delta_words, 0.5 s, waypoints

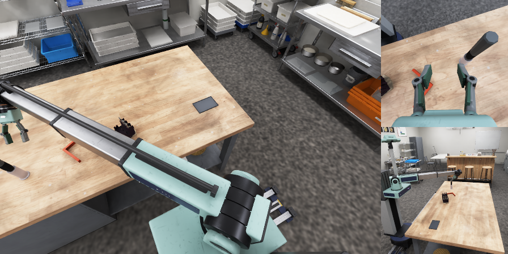R -765 679 409, 10 76 -64, -99 0 -15, 56. Base. Camera 899, 0 82 58, 100 0 0

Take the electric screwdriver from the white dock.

R left 40 up 31 near 35 tipaway 17 ccw 17 tipleft 5 B500500500
